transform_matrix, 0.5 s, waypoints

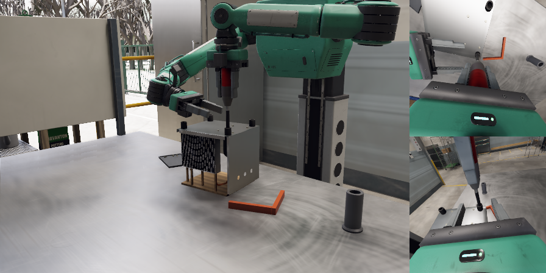R 614 73 252, -25 94 -24, 97 26 0, 64. L 600 123 307, 0 0 -100, -23 97 0, 34. Camera 1343 864 438, -64 -73 -24, -75 67 -3
right matrix: -0.063 0.966 -0.251 0.614 0.232 0.259 0.938 0.073 0.971 0.001 -0.240 0.252; gripper: 0.064
left matrix: -0.974 -0.227 -0.001 0.600 -0.227 0.974 0.003 0.123 0.000 0.004 -1.000 0.307; gripper: 0.034

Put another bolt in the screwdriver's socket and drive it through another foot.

right matrix: -0.064 0.966 -0.251 0.614 0.232 0.259 0.938 0.073 0.971 0.001 -0.240 0.252
left matrix: -0.974 -0.229 -0.001 0.599 -0.229 0.974 0.003 0.123 0.000 0.003 -1.000 0.312; gripper: 0.024
